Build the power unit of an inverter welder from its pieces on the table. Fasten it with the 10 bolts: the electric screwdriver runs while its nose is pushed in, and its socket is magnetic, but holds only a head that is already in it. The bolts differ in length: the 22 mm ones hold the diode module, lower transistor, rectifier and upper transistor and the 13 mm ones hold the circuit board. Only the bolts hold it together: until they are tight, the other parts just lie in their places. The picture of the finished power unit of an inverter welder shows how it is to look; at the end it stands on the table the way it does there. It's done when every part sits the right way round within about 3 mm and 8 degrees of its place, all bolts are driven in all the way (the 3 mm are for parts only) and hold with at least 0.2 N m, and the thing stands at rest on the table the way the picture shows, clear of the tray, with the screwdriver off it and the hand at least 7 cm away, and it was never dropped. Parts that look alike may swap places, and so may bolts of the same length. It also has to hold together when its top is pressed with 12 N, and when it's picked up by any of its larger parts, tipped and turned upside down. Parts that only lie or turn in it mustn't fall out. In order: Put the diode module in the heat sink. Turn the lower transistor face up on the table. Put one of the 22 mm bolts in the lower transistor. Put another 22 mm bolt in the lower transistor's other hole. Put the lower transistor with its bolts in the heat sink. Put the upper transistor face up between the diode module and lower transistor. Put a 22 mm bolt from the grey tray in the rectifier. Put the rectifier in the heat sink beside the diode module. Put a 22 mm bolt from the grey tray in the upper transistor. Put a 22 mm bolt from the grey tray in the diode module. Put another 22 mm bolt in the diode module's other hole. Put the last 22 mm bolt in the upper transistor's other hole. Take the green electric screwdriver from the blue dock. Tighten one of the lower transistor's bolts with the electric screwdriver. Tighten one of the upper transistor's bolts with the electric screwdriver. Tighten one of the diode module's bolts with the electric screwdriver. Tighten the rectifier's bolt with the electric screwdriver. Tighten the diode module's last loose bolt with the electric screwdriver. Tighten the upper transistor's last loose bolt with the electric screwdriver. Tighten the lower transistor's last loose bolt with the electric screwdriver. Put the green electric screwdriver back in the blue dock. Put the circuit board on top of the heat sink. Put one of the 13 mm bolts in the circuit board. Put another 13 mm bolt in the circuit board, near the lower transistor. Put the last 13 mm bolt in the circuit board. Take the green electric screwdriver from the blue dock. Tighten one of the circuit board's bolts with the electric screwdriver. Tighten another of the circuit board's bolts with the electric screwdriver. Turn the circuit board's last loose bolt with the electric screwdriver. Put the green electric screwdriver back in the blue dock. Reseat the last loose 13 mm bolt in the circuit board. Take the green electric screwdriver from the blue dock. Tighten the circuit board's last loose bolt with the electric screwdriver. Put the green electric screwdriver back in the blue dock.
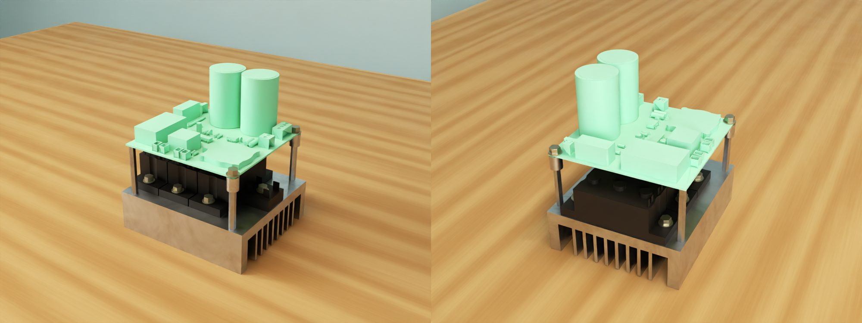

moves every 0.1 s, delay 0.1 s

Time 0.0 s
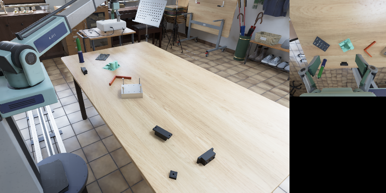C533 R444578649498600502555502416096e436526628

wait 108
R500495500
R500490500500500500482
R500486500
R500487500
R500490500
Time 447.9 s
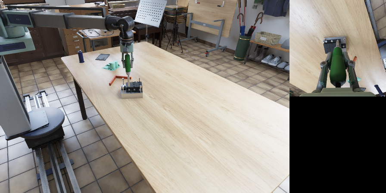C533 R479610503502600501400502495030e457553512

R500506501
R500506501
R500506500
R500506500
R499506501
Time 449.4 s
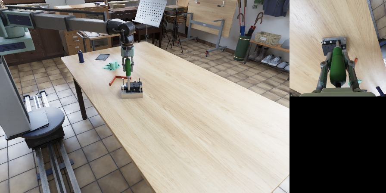C533 R479617503501600501400501495030e458559512

hold
R500503500
hold
hold
R500503500
hold
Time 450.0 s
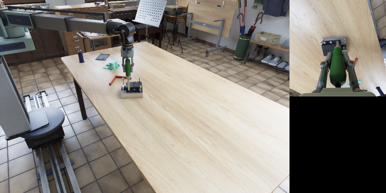C533 R479617503501600501400501495030e458560512

R500504500
hold
hold
R500504500
hold
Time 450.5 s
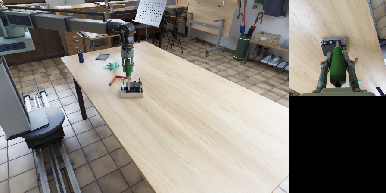C533 R479618503501600501400501495030e458560512

R500505500
hold
hold
hold
R500505500
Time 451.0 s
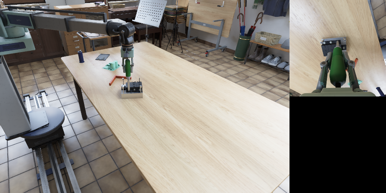C533 R479618503501600501400501495030e458560512

hold
hold
hold
R500505500
hold
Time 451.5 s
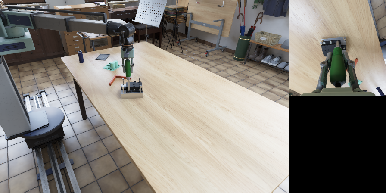C533 R479618503501600501400501495030e458561512

R500505500
R500505500
hold
R500505500
hold
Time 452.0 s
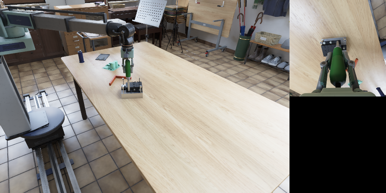C533 R479619503501600501400501495030e458561512

R500506500
hold
hold
hold
R501506500
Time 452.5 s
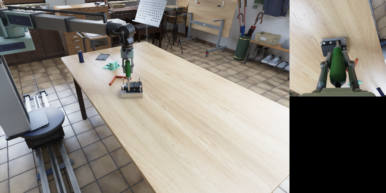C533 R479619503501600501400501495030e458561512

hold
hold
R500505500
hold
hold
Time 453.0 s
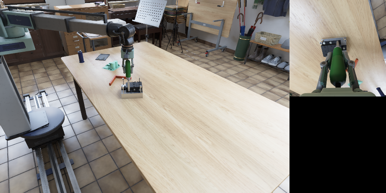C533 R479619503501600501400501495030e458562512

hold
hold
hold
hold
hold
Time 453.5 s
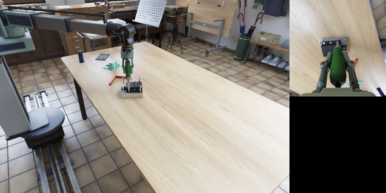C533 R479619503501600501400501495030e458562512

hold
hold
hold
hold
hold
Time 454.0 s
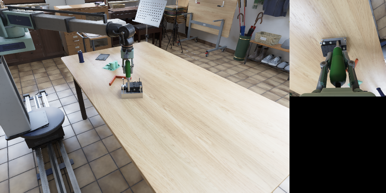C533 R479620503501600501400501495030e458562512

R501505500
hold
hold
R500505500
hold
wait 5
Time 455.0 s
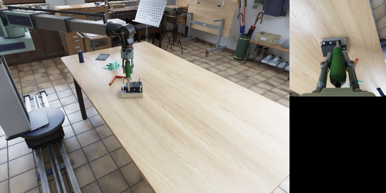C533 R479620503501600501400501495030e458562512

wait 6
R501500500
R501492500
R501482500
R500474500
R505470500
R515478501
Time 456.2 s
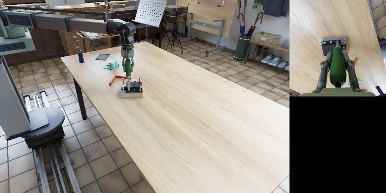C533 R480615503500600501400500495030e458558512

R523490501
R525496501
R519498500
R511499500500500499500
hold
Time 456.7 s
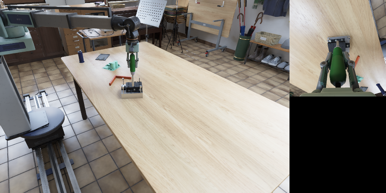C533 R487610503500600501400500495030e466553512

hold
hold
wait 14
R499501500500499500500
R499504500
R499506500
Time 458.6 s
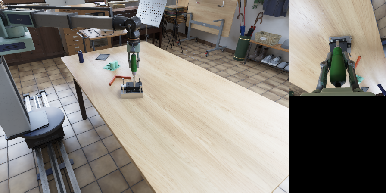C533 R488610503501600501400501495030e466553512

R500507500
R500506500
R500506501
R500506501
R499507502
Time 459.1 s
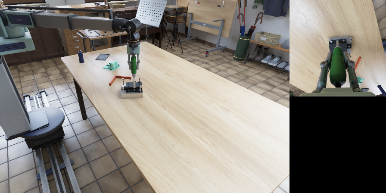C533 R488613503501600501400501494030e466556512

R499506501
R500505501
R500503500
R500503500
R499503501
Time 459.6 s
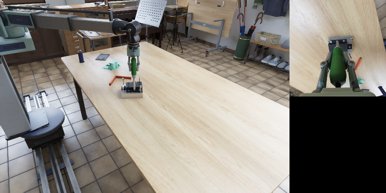C533 R488616504501600501400501494030e466559513

R499504501
R499505501
R499505501
R500505501
R500505500
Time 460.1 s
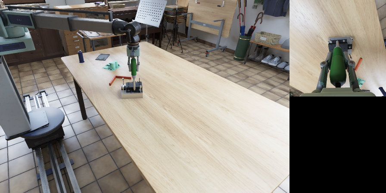C533 R488617504502600501400502494030e465559513

hold
hold
R500503500
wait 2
R500504500
hold
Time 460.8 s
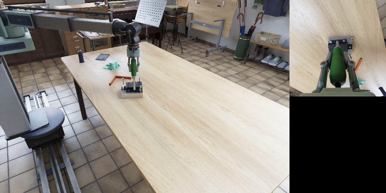C533 R488617504502600501400502494030e466560513

hold
R500504500
hold
hold
R500505500
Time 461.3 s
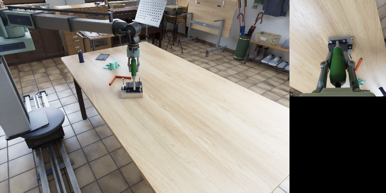C533 R488618504502600501400502494030e466560513

hold
hold
hold
R500505500
hold
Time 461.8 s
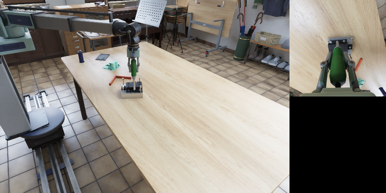C533 R488618504502600501400502494030e466560513

hold
R500505500
hold
R500505500
R500505500
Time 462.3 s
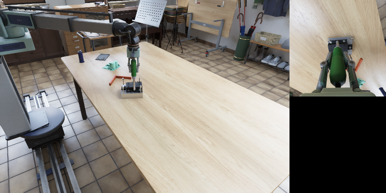C533 R488618504502600501400502494030e466561513

R500506500
hold
hold
hold
R500506500
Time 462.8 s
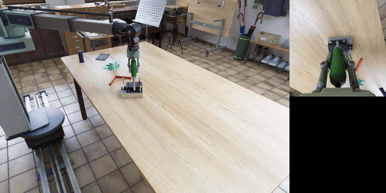C533 R488619504502600501400502494030e466561513

hold
hold
hold
hold
hold
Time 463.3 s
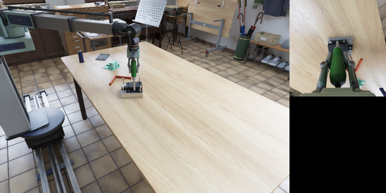C533 R488619504502600501400502494030e466561513

R500505500
hold
hold
hold
hold
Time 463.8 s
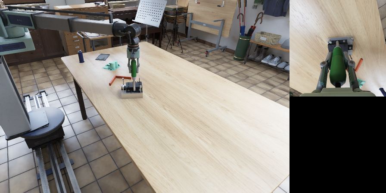C533 R488619504502600501400502494030e466562513

hold
hold
hold
hold
hold
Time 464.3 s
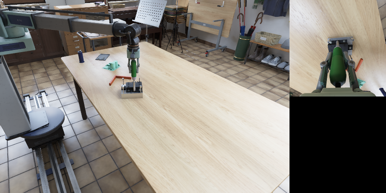C533 R488619504502600501400502494030e466562513

hold
R500505500
hold
hold
R500505500
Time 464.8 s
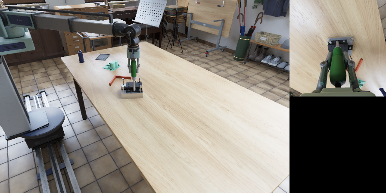C533 R488619504502600501400502494030e466562513

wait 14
R500500500
R500492500
R500482500
R500474500
R505470500
R516479500
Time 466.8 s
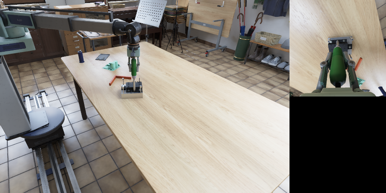C533 R488615504501600501400501494030e466558513

R525490500
R526496501
R519498500
R510499500
hold
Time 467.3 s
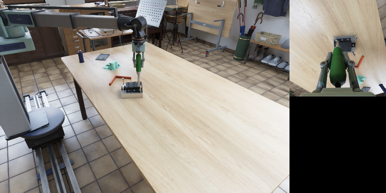C533 R496610504501600501400501494030e474553513

hold
hold
hold
hold
R500499500
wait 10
R500500500
R501502500
R501504501
R501506501
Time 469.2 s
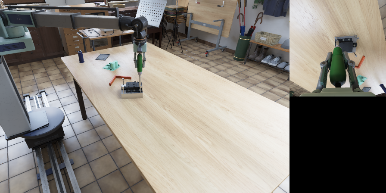C533 R497611504501600501400501494030e475554512

R500506500
R500506500
R500506500
R500507501
R500507501
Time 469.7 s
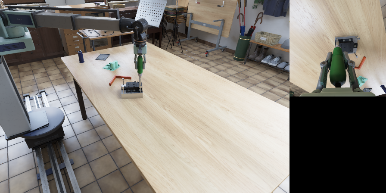C533 R497613504501600501400501494030e475556513

R500506501
R500504501
R500503501
R499503501
R499504501
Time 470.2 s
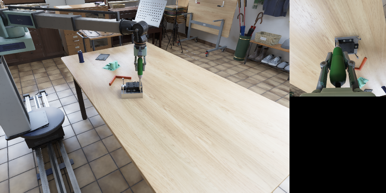C533 R497616505501600501400501494030e475558513

R499505501
R499505501
R498505501
R499505501
R499505500
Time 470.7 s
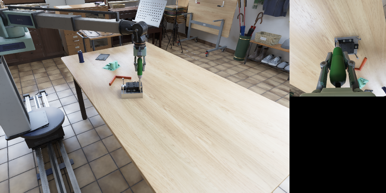C533 R497617505501600501400501494030e475559513

hold
R500503500
hold
R500503500
R500504500
hold
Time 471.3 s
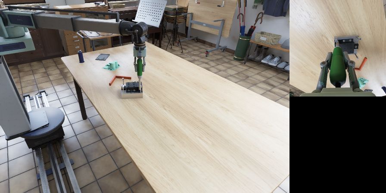C533 R497617505501600501400501494030e475560513

hold
hold
R500504500
hold
R500505500
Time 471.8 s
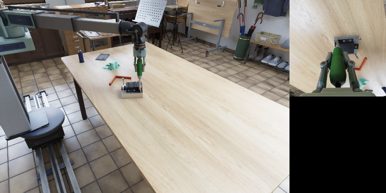C533 R497618505501600501400501494030e474560513

hold
hold
R500505500
hold
hold
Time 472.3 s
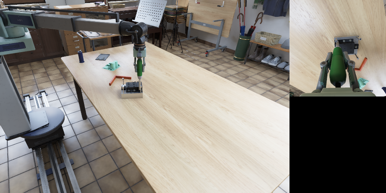C533 R496618505501600501400501494030e474560513

R500505500
hold
R500505500
hold
R501505500
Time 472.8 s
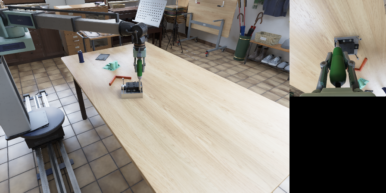C533 R496618505502600501400502494030e474561513

hold
R500506500
hold
R500506500
hold
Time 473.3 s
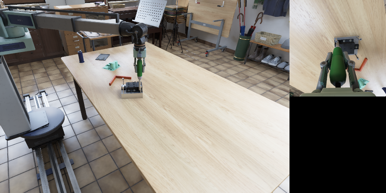C533 R496619505501600501400501494030e474561513

hold
R500506500
hold
hold
hold
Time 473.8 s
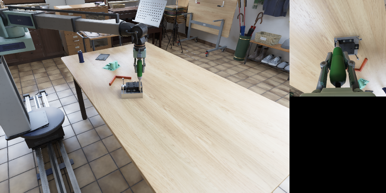C533 R496619505502600501400502494030e474561513

hold
hold
hold
hold
hold
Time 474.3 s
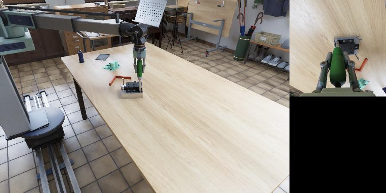C533 R496619505502600501400502494030e474562513

hold
hold
hold
hold
hold
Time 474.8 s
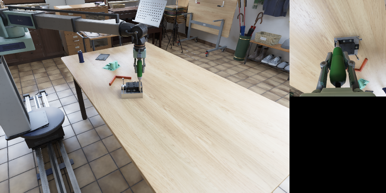C533 R496619505502600501400502494030e474562513

hold
R501505500
hold
hold
R500505500
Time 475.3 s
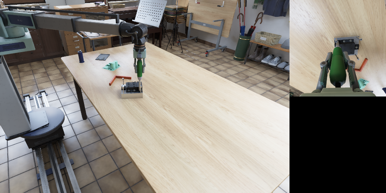C533 R496619505501600501400501494030e474562513

hold
hold
hold
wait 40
R500501500
R500492500
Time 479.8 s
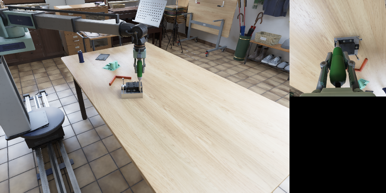C533 R496620505502600501400502494030e474562513

R500480500
R500468500
R497456502
R489455506
R479459511
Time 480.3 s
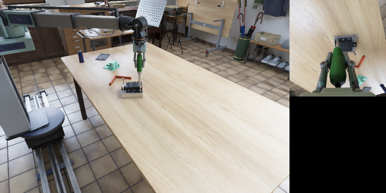C533 R496609505501600501400501494030e474554513

R466465517
R456474522
R449483524
R446490525
R445494526
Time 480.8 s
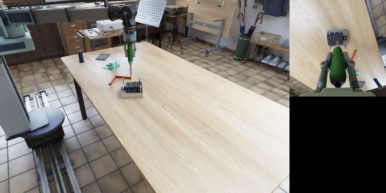C533 R480597513501600501400502494030e460542520

R446497527
R448498526
R450502525
R453508522
R459512519
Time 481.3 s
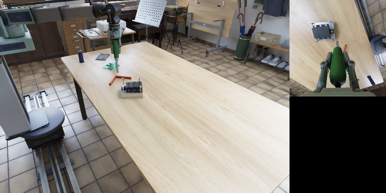C533 R459597524501600501400502494030e438541531

R469512514
R479509510
R489505505
hold
hold
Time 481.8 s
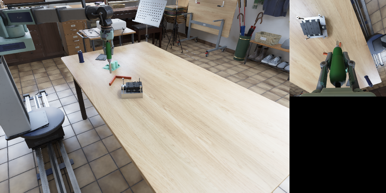C533 R448601529501600501400501494030e426545537

hold
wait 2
B500502500
B499508500
B499517500
B500526500
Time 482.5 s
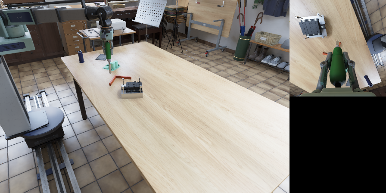C533 R447601531501600501400501494030e425545538

B500534500
B499541500
B499547499
B499553499
B499559500
